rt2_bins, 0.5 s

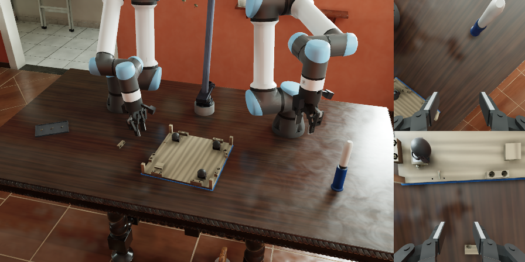R 358 -201 87, 2 16 -99, 99 -12 0, 45. L 469 469 296, -1 0 -100, 77 64 -1, 63. Camera 1724 401 1075, -80 -20 -56, -25 97 1

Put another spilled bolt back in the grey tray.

0 107 195 119 101 131 131 178 128 128 128 128 128 128 68
